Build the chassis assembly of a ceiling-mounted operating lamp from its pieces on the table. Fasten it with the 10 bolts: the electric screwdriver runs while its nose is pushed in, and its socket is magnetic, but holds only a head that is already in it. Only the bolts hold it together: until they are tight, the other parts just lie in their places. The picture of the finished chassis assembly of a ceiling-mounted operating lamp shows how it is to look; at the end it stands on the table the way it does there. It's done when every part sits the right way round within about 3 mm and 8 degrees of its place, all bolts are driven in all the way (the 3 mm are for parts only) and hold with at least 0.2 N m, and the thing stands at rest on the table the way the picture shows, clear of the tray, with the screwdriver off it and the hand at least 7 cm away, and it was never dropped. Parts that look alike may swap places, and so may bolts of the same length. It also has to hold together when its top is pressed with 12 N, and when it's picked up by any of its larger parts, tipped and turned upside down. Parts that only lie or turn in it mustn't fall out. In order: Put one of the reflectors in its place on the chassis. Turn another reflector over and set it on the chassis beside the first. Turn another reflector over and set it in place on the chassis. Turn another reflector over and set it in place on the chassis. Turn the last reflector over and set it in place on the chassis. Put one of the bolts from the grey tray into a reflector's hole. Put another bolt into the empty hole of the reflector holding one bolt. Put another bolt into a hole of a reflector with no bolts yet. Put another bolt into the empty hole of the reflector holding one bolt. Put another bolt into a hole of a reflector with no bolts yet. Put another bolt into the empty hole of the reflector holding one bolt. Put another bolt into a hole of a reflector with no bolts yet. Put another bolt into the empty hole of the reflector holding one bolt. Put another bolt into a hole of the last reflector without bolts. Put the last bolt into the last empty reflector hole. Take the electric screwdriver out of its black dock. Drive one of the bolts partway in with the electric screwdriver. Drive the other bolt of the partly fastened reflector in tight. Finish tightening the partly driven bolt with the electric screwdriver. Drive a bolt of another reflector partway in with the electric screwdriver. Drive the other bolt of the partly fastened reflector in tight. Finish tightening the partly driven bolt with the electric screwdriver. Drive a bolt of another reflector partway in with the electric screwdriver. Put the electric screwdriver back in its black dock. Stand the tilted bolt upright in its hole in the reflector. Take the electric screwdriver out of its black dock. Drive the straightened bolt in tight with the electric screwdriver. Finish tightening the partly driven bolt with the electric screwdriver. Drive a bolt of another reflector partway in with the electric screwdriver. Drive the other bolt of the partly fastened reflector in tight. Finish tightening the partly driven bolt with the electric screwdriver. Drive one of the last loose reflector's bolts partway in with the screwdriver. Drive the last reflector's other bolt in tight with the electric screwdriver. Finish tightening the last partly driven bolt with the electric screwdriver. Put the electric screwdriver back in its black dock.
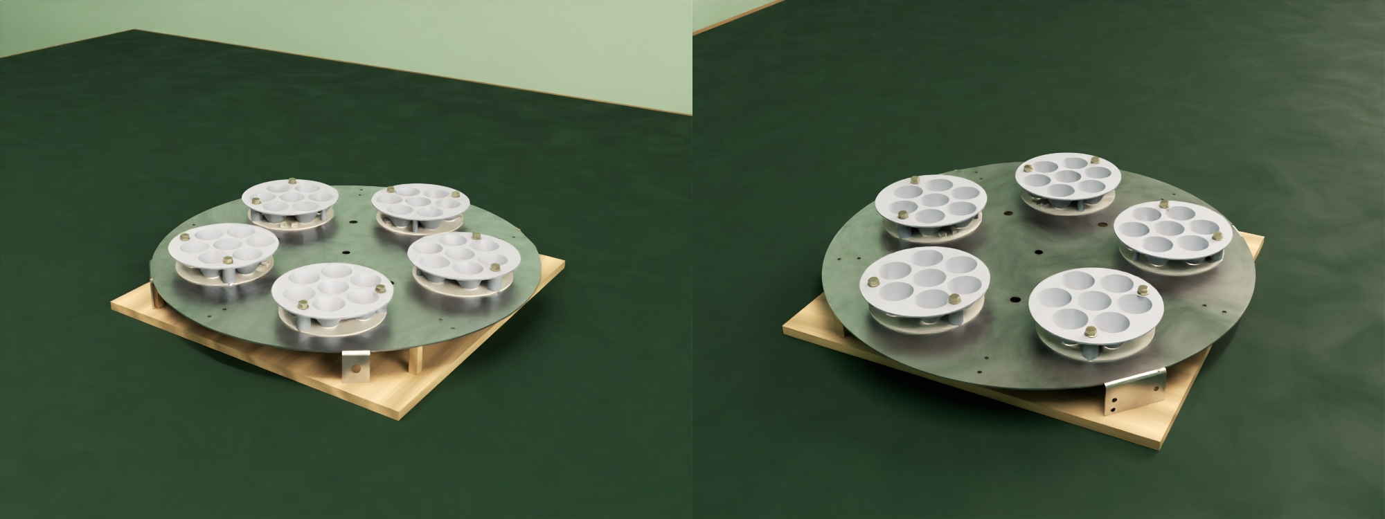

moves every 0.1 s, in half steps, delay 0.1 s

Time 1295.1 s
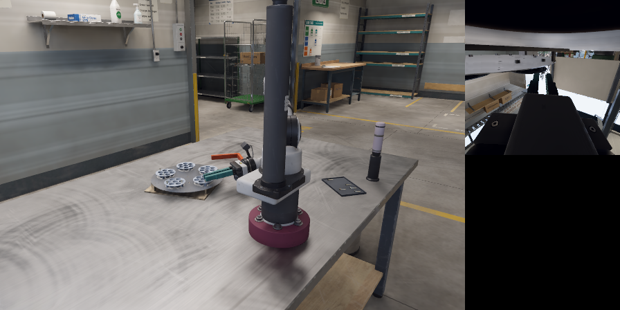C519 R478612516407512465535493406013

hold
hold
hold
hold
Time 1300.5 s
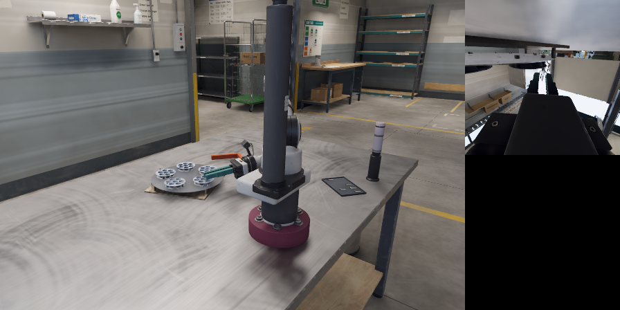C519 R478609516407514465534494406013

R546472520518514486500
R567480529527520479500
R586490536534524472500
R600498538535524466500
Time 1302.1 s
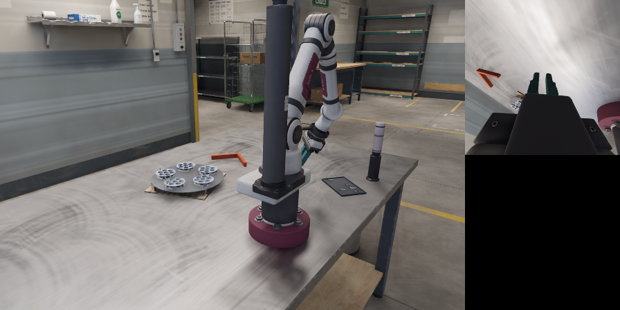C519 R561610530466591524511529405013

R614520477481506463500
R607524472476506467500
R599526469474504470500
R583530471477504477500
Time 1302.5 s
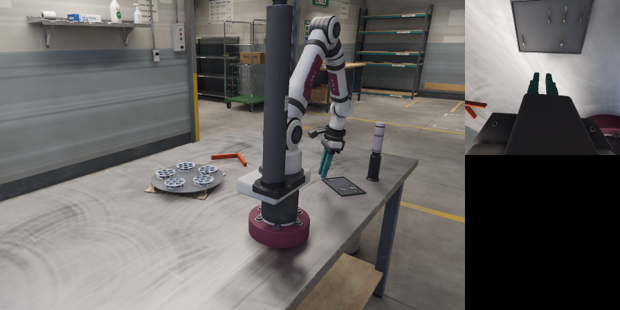C519 R585615524489599511513512402013

R564534476482502481500
R540532485487502488500
R519528493493502493500
R506518497
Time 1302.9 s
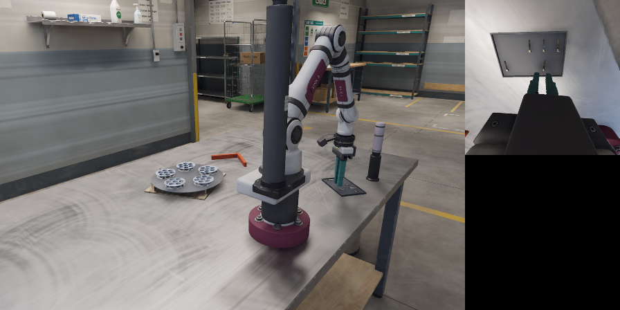C519 R596621520499600500512500401013

hold
hold
hold
hold
hold
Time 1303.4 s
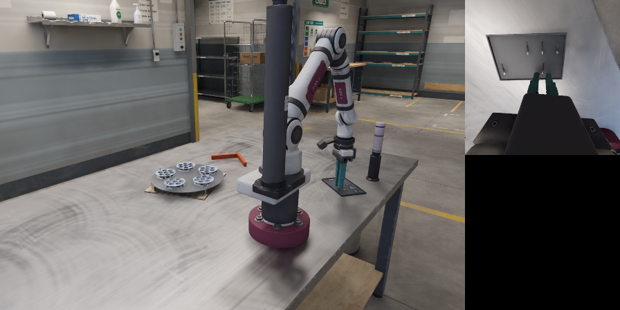C519 R597623520500600499512499401013

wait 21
R500502500
R502508502
R502512502
R500514500
R500512500
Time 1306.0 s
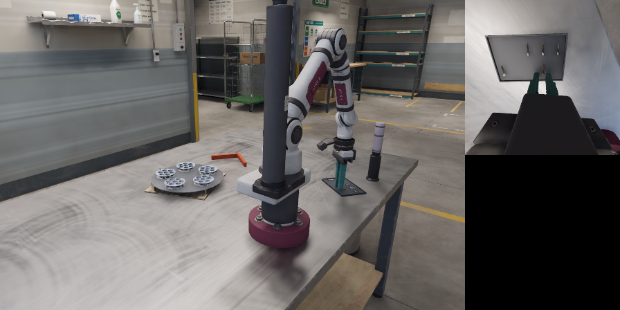C519 R597624520500600499512499401013

hold
R500504500500500500493
hold
hold
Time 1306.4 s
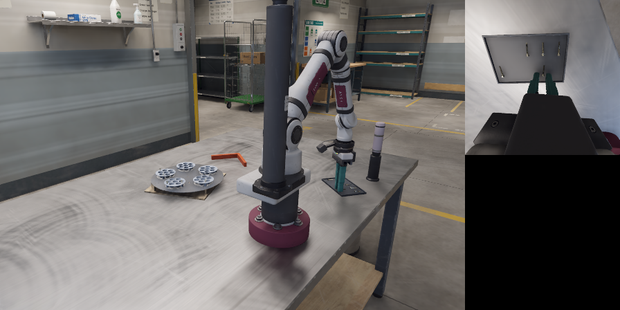C519 R597626520500600499512499401013

hold
hold
R500502498500500500497
hold
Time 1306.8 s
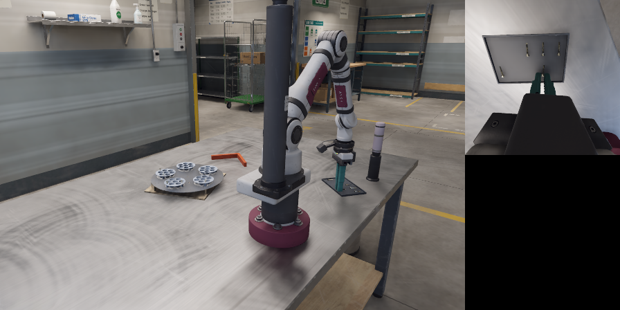C519 R597626520500600499512499401006

hold
R500502500
R500502500500500500505
hold
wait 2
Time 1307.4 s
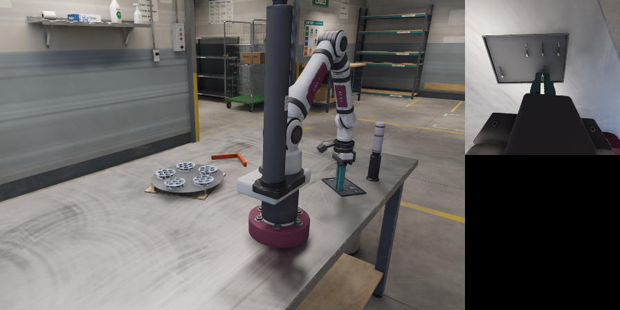C519 R597626520500600500512500401006

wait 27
R500500500
R500496500
R498488500
R492476501502498502500
R483468506505498505500
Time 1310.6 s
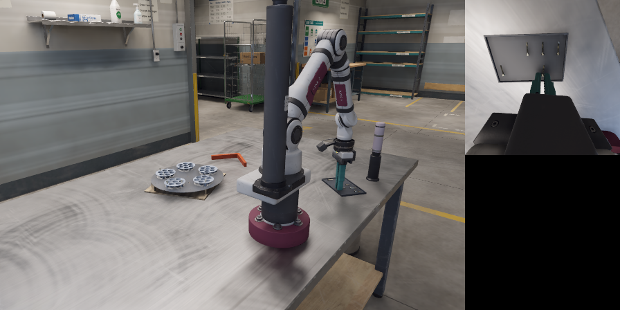C519 R597624520500600500512500401006

R468462516509498509500
R446462523514496516500
R426466528519494523500
R409470532521494527500
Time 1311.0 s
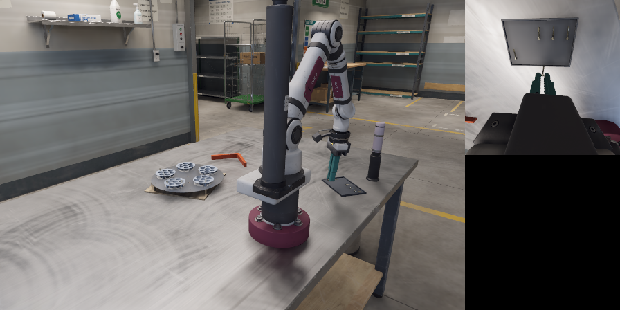C519 R588616524492599508514509401006

R400474535522492531500
R396478534519492535500
R395480530515492538500
R392480526513490540500
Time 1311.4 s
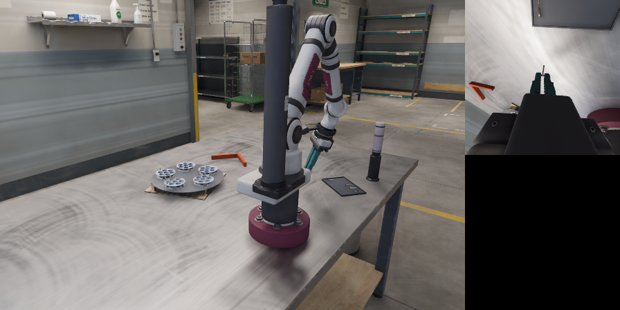C519 R566611530471594520515525404006

R390480521510490542500
R393482518504490543500
R391484515500488544500
R389484511498486544500
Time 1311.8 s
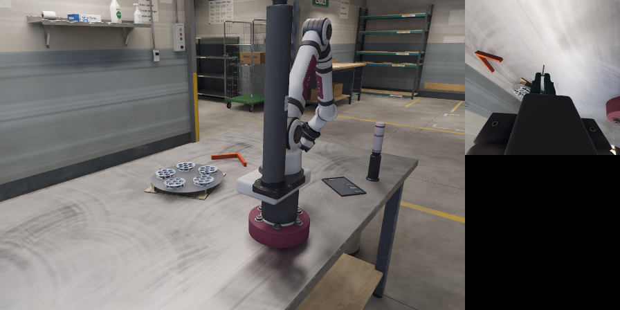C519 R543607535444580520514533407006

R390484505494486544500
R391486499488484543500
R392488495484482542500
R394490494482482542500
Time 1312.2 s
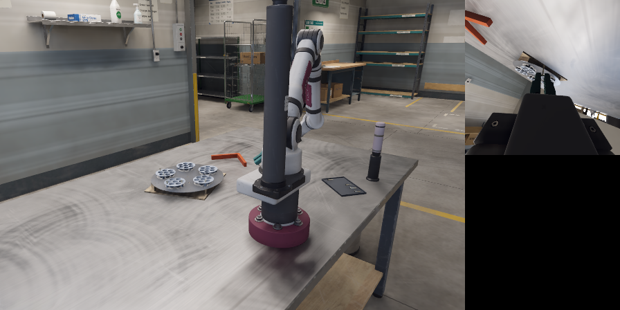C519 R520604535421561507515530406006

R394490490478482541500
R395492486475480539500
R399494482471478536500
R408500481469476532500
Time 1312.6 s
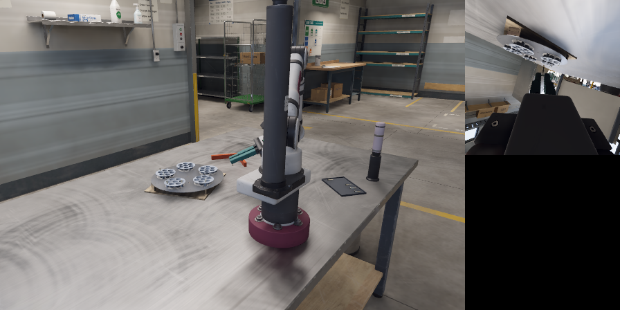C519 R497602533408536485522519404006

R422510483472478528500
R439520486477484521500
R459524490484490514500
R476524495491494507500
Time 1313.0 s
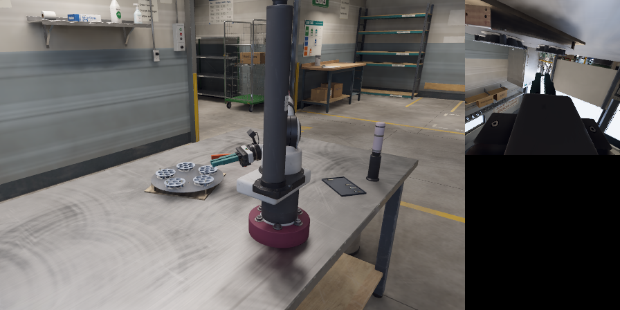C519 R482604529407514466535506406006

R490522497495498503500
R498514498
R500506500
R500502500
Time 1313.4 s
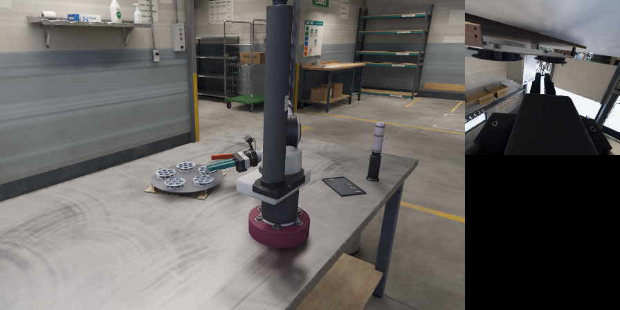C519 R480608529407511465536504407006

hold
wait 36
R500504500
R500506500
R500506500
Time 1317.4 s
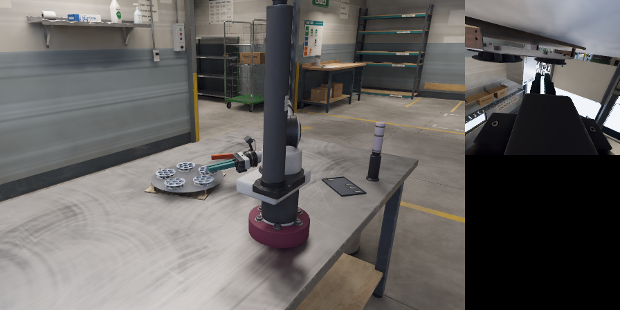C519 R480608529407511464536504407006

R500506500
hold
hold
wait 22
R500500500498500498500
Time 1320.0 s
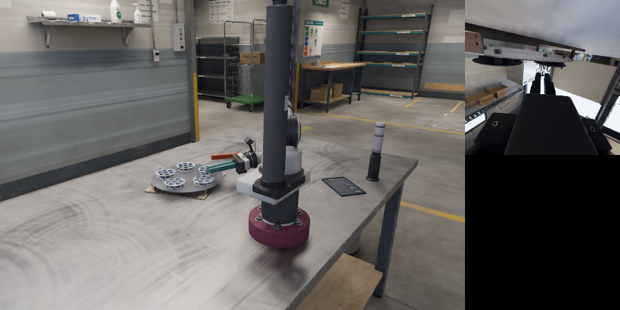C519 R480609529407511465536504407006

R500502500
R500504500
R500504500
R500504500
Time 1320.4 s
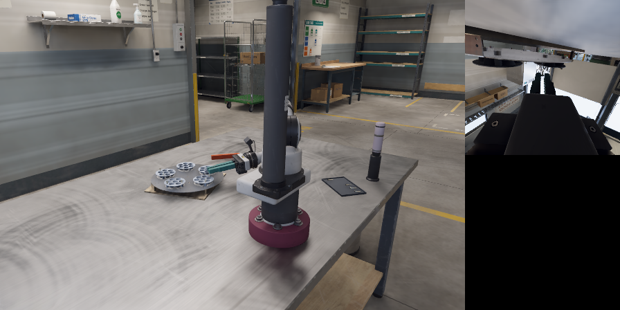C519 R480610529407512464536503407006

hold
hold
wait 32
R500502500
R500506500
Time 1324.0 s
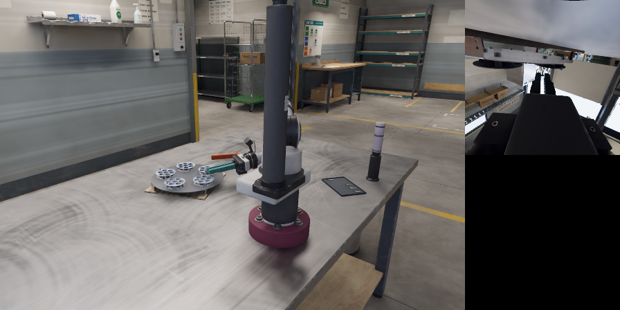C519 R480610529407512464536503407006

R498508500
R498506500
R498504500500500500515
R500504500500500500507
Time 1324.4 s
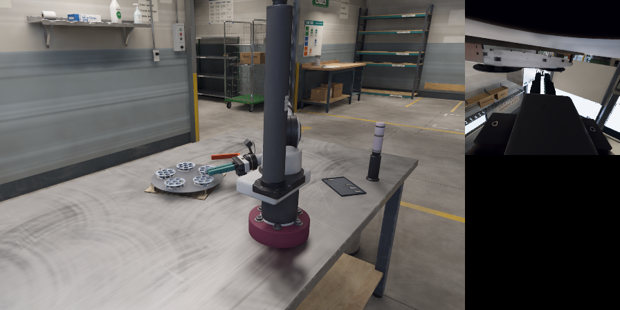C519 R480612528407511464536503407006

R500502500
hold
hold
hold
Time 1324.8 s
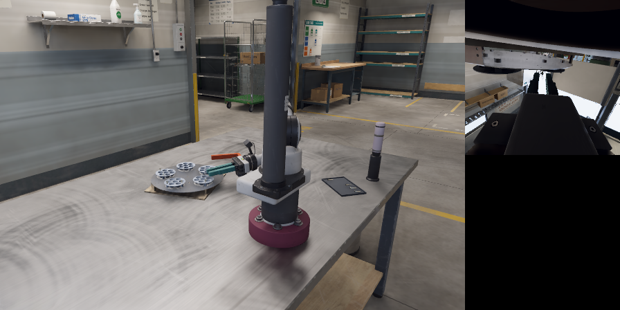C519 R479612528407511464536503407013

hold
hold
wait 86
R500496500
R502490500
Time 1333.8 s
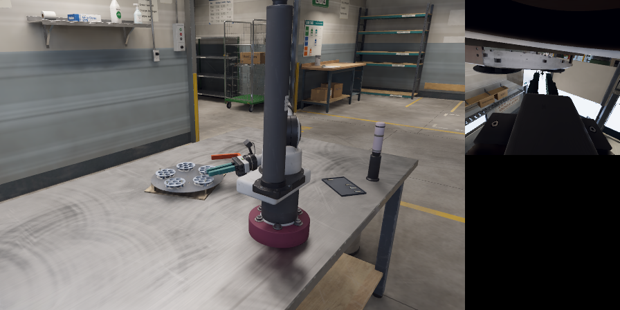C519 R479612528407511464536503407013

R506482501502502500500
R510476503504504499500
R525474507511506491500
R545474514518512486500
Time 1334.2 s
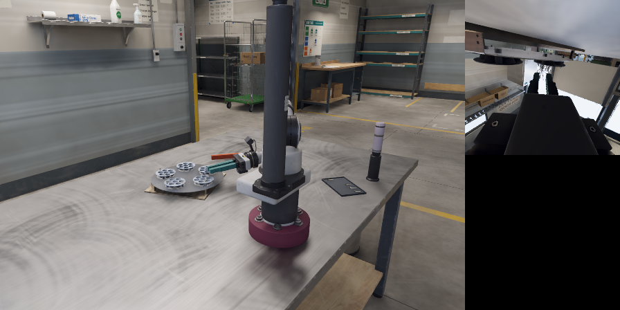C519 R481609529407513466535504406013

R566480519525516481500
R583488525532520474500
R595496525535520468500
R600500524533518466500
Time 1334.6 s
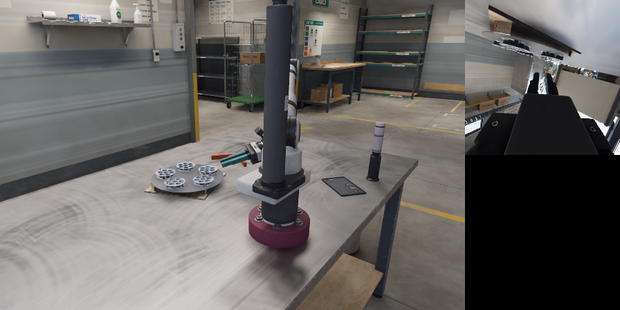C519 R494604533407531482524517405013

R604504524529516464500
R606510522527516461500
R606512520523514461500
R606510520520512458500
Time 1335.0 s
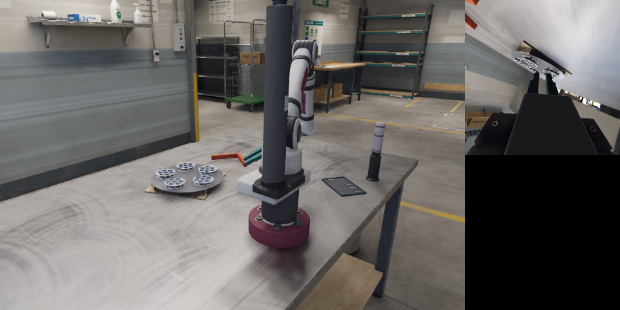C519 R516605538417555504518534408013

R609510517516512458500
R609510515512510457500
R610512511508508457500
R610516507506508456500
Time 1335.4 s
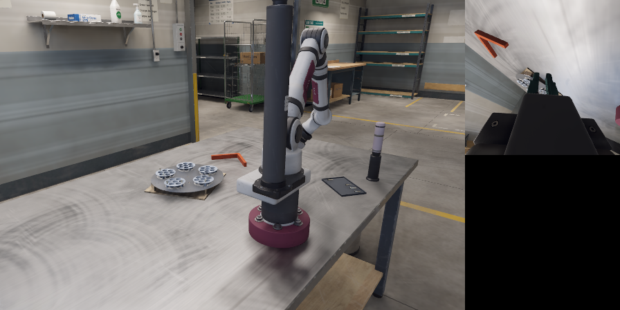C519 R539607542437575519521540411013

R611516503502506456500
R611516497496506457500
R610516495492504458500
R610518495489504460500
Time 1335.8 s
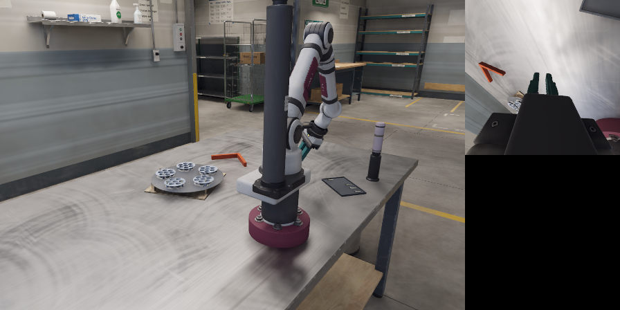C519 R562610542463590523528534410013

R604524494487504462500
R596530493486504466500
R578534492487502474500
R555534495489500480500
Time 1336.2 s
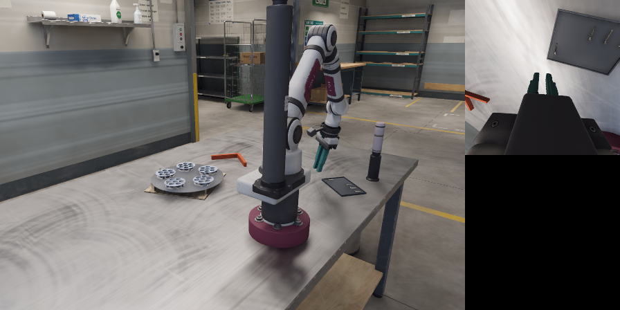C519 R584615541487598515533519407013

R531530498
R514524500497500494500
R504514499
hold
